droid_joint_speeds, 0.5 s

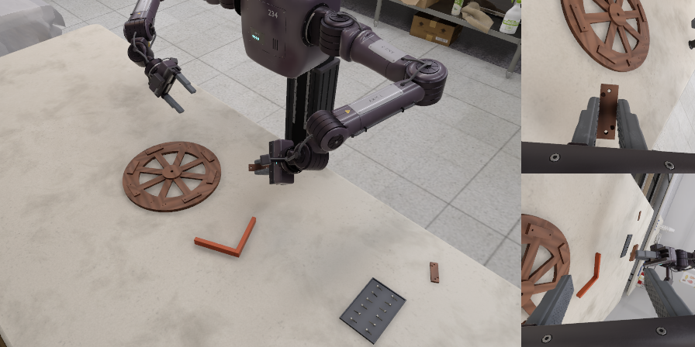R joints 76 70 -86 117 -36 38 -56, 415 -72 957, -9 90 -43, -39 37 84, 76. L joints 88 86 -95 105 -57 42 87, 433 275 915, 7 -76 -64, -55 -57 61, 18. Torso joints 656. Base. Camera 1026 895 1739, -49 -51 -70, -71 70 -1

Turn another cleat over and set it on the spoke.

[-0.58, 0.15, 0.08, 0.15, 0.92, 0.27, 0.77, 0.31, -0.34, -0.21, -0.07, 0.14, 1.07, 0.52, -0.16, 1.00, 0.008, 0.000, 0.000, 0.000]
